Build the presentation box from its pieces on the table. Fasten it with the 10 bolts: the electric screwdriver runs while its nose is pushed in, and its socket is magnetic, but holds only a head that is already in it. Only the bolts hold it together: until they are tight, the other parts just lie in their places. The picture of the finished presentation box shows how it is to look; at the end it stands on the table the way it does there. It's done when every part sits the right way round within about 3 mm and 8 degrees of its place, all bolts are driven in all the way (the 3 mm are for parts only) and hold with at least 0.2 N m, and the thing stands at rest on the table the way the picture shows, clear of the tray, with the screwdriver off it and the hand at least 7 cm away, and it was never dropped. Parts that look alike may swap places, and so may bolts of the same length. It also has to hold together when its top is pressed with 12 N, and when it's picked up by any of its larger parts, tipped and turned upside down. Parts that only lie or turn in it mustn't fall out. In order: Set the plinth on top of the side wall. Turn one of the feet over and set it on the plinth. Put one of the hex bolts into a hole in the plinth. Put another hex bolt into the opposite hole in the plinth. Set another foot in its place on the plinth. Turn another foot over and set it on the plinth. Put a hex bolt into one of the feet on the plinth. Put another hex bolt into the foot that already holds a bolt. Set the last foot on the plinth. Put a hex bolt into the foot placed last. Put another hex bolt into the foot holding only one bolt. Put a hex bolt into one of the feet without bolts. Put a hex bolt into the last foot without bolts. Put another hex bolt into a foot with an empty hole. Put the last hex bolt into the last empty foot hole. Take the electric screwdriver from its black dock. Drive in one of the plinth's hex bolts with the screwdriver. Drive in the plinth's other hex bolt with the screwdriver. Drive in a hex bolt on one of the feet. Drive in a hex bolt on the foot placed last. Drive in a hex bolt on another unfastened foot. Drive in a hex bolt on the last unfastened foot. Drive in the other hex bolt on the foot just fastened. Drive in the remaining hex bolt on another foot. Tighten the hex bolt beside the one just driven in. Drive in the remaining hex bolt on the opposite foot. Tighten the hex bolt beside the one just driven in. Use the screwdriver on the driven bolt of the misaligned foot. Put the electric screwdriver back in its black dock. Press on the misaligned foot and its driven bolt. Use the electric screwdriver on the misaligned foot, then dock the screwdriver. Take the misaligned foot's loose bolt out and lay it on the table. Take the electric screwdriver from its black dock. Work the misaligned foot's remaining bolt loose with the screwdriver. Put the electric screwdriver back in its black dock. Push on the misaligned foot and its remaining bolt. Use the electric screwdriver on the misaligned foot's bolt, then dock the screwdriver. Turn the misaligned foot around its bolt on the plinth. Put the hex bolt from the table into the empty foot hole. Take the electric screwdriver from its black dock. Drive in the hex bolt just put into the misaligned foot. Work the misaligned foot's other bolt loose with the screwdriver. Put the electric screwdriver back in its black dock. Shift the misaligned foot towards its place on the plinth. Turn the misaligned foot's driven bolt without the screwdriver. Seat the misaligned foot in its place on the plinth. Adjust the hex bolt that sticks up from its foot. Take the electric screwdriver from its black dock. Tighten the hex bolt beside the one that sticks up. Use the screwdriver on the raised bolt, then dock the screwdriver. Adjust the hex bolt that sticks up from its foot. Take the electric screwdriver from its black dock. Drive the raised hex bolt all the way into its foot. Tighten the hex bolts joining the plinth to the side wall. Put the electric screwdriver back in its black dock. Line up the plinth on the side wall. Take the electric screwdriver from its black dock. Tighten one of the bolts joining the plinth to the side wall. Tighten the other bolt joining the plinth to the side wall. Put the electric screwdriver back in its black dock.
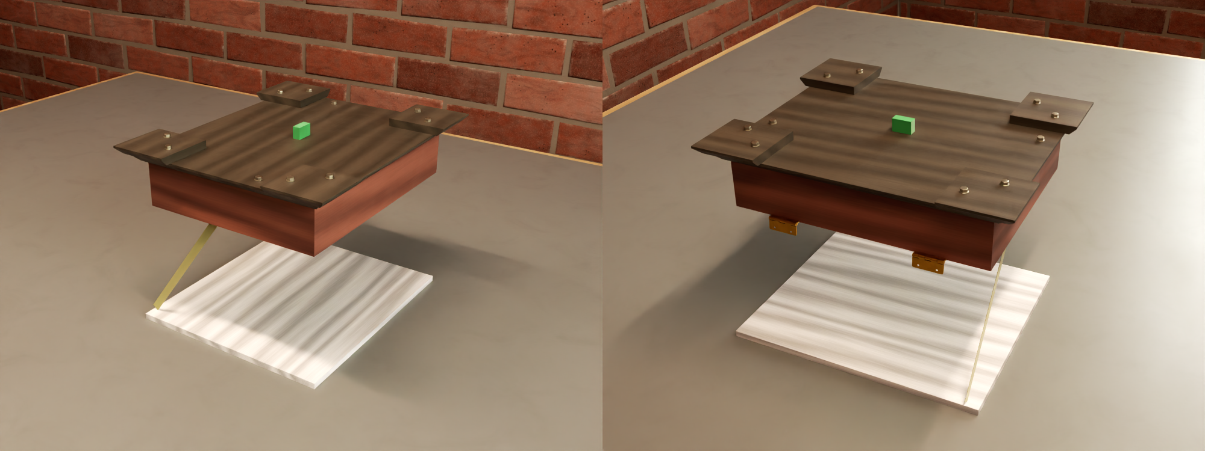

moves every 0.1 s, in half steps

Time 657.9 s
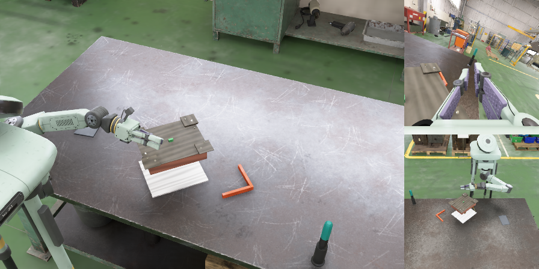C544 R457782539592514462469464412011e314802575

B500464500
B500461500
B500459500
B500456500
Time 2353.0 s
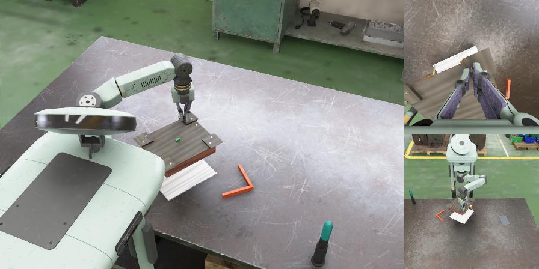C544 R476804599500600500598500521006e397758557

hold
hold
hold
hold
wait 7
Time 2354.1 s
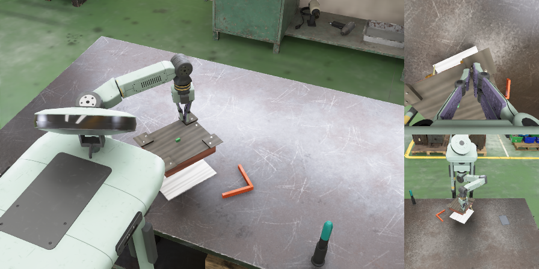C544 R476804599500600500598500521006e397758557

hold
hold
hold
hold
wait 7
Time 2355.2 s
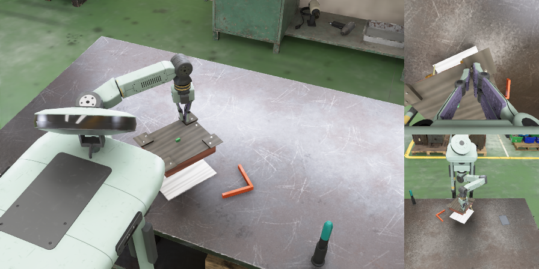C544 R476804599500600500598500521006e397758557

R500498500
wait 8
R500498500
hold
hold
hold
hold
hold
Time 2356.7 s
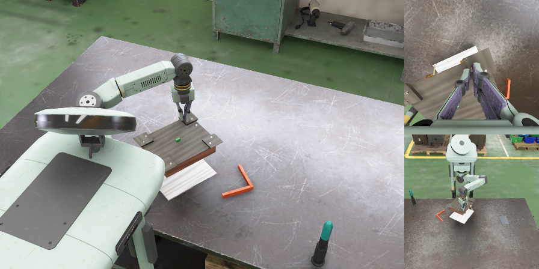C544 R476804599500600500598500521006e397758557

hold
hold
hold
R500498500
hold
hold
R500496500
hold
hold
hold
R500498500
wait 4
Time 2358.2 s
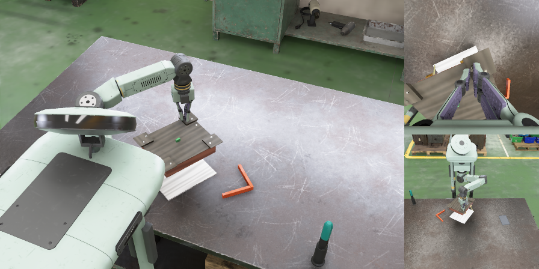C544 R476803599500600500598500521006e397758557

hold
hold
hold
hold
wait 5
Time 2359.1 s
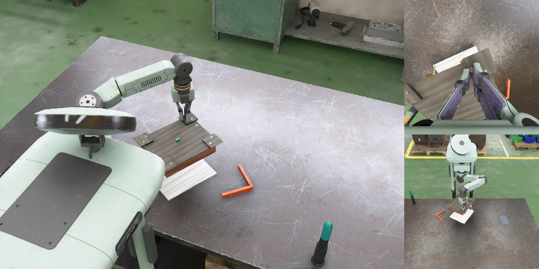C544 R476803599500600500598500521006e397758557

hold
hold
hold
hold
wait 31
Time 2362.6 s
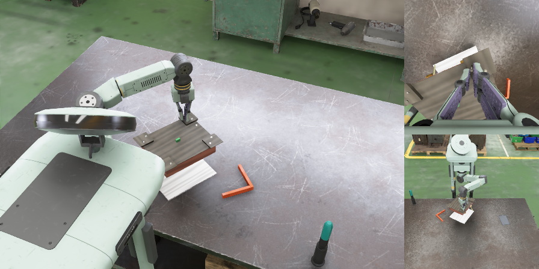C544 R476803599500600500598500521006e397758557

hold
hold
hold
hold
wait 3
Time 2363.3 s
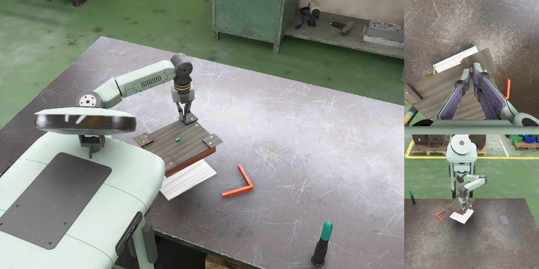C544 R476803599500600500598500521006e397758557

hold
hold
hold
hold
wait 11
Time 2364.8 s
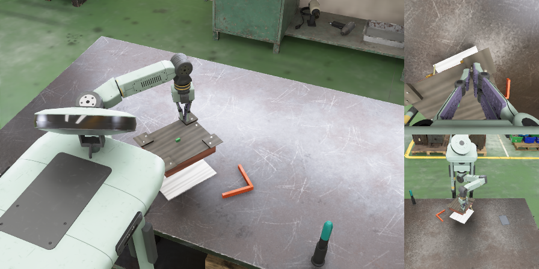C544 R476803599500600500598500521006e397758557

hold
hold
hold
hold
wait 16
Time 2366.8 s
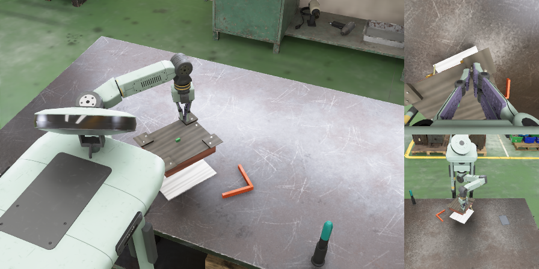C544 R476803599500600500598500521006e397758557

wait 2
R500500500500504500500
R500500500500516500500
R498500500500528500500
R498500500500534500500
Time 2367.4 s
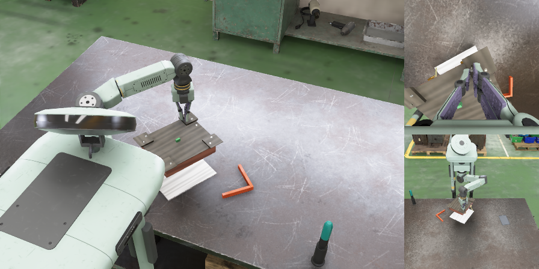C544 R476803599500600500599500511006e397758557

R498498500500536500500
R498498500500534500500
R500498500500526500500
R500498500500502500500
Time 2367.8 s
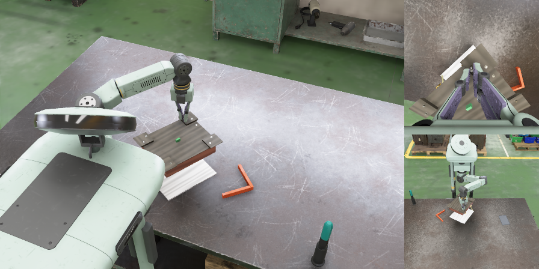C544 R476803599500600500599500488006e397760558

R502498500500478500500
R502498500500468500500
R502498500500466500500
R502498500500466500500
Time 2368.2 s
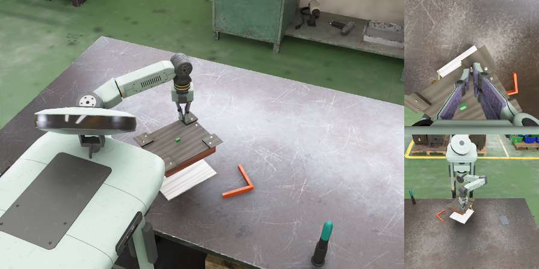C544 R476803599500600500600500507006e397758557

R502498500500466500500
R502498500500466500500
R502498500500466500500
R502498500500466500500
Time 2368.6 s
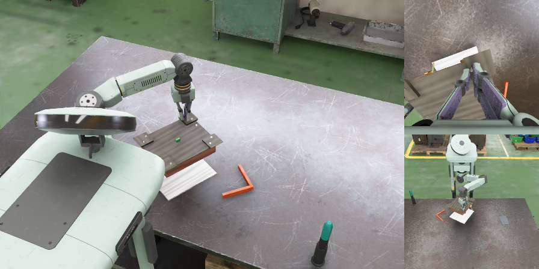C544 R476803599500600500595500531006e398756556

R502498500500466500500
R502498500500466500500
R500498500500474500500
R500498500500498500500
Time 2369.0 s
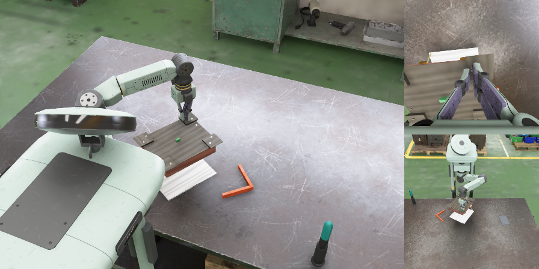C544 R477803599500600500586500551006e398754556

R498498500500522500500
R498498500500534500500
R498498500500536500500
R498498500500534500500
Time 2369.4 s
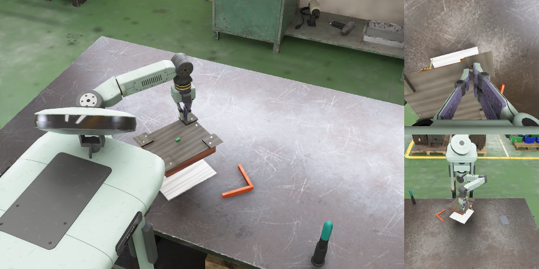C544 R476803599500600500594501534006e398756556

R498498500500530500500
R500500500500518500500
R500500500
hold
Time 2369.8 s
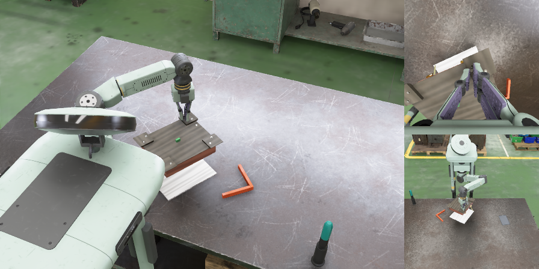C544 R476803599499600500598501521006e398757557

hold
hold
hold
hold
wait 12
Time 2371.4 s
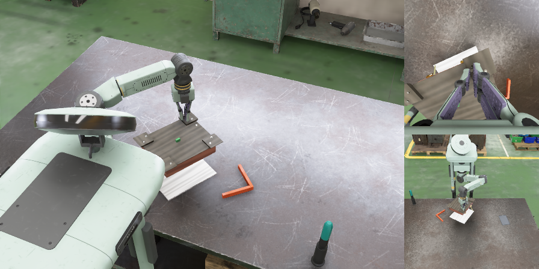C544 R476803599499600500598501521006e398757557

hold
hold
hold
hold
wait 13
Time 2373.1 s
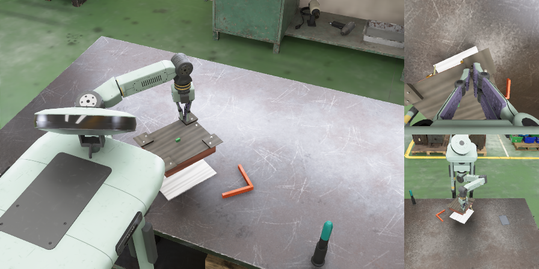C544 R476803599499600500598501521006e398757557

hold
hold
hold
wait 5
R500500500500500498508
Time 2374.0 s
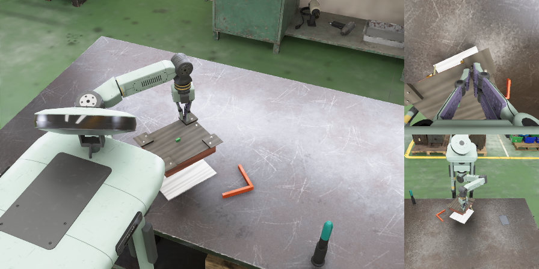C544 R476803599499600500598501521006e398757557

hold
hold
hold
R500498500
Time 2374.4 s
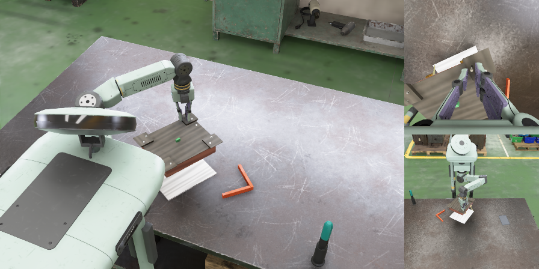C544 R476803599500600500598500521014e397757557

R500494500
R500490500
R500482500
R500476500
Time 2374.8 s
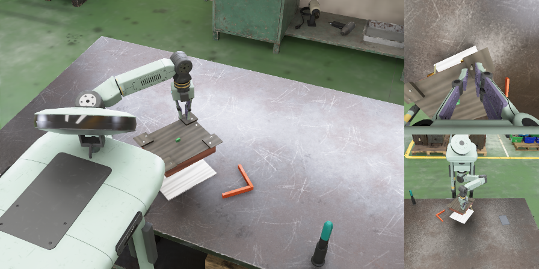C544 R476800599500600500598500521014e398756556

R500478498
R500484498
hold
hold
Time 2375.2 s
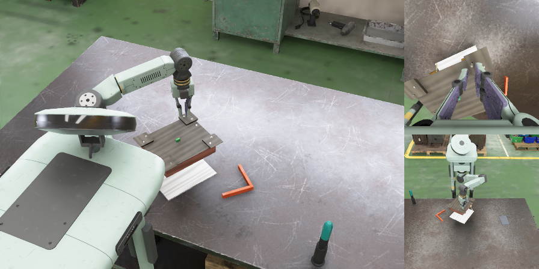C544 R476797599500600500598500521014e398754556

R500500500
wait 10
R504500497500500500530
R510500488
R524500476500502502500
R538498459500504502500e517498507
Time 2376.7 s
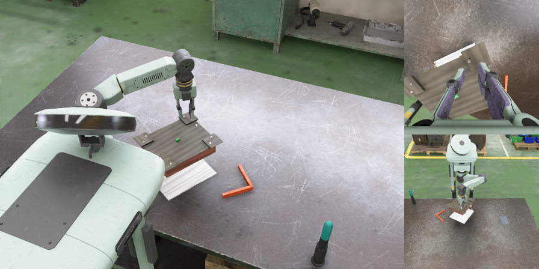C544 R479797595500600500598500520034e399754556

R553498444500504500500
R563498432500504500500
R569498427500504500500
R570496423498504500500
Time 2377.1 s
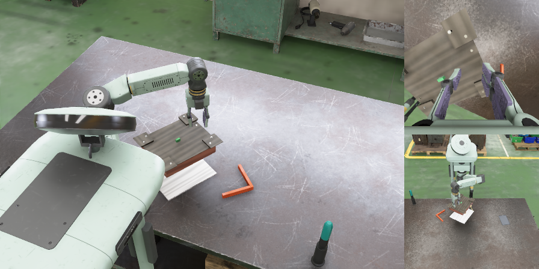C544 R492797581499600500599501517044e405752557

R570496425498504498500
R570496425500506498500e553502515
R572496423e561516522
R574498422500504500500
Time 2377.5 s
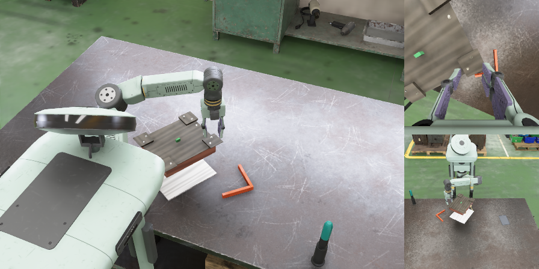C544 R507796565500600500599500514044e416751560

R574498422498504500500
R570498421498506500500
R572496421500506498500e576504505
R570496425500504498500e583522508
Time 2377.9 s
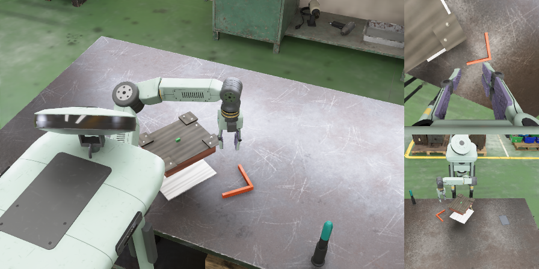C544 R521796549499600500599501510044e432750561

R572496425500504498500
R574496422500506500500
R572496423
R572498423500504500500e586494479
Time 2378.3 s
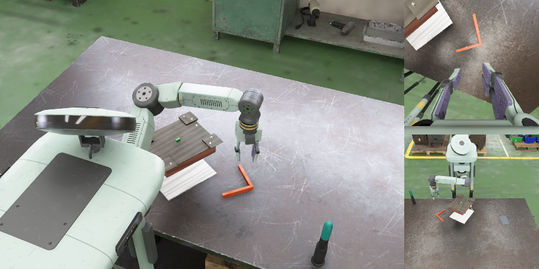C544 R536795532499600500600501508044e449750559

R568498425500504498500
R568498425498506498500
R572498423500506498500
R574500422500504500500
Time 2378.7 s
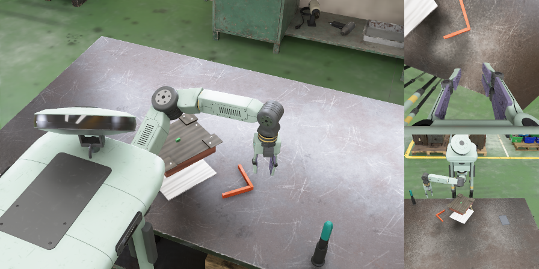C544 R549794519499600500600501504044e467749552

R574500420500504498500
R572498421500504498500
R570498425500506498500
R572498423
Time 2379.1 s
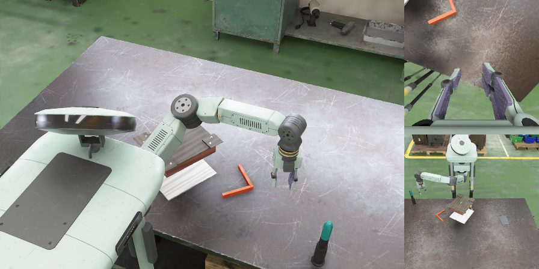C544 R565794501499600500600501500044e484749541

R574498422500504498500
R572498423500504498500
R570498423500506498500
R572498423500506498500
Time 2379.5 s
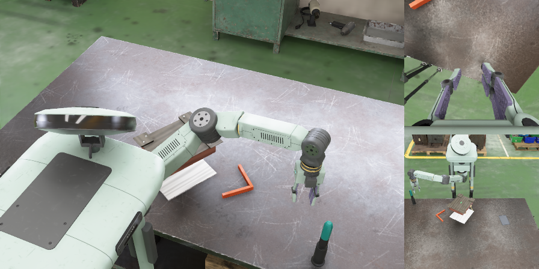C544 R580794484499600499600501497044e499750525

R572498425
R571498427502504498500
R560502437502504498500
R548504449500504498500
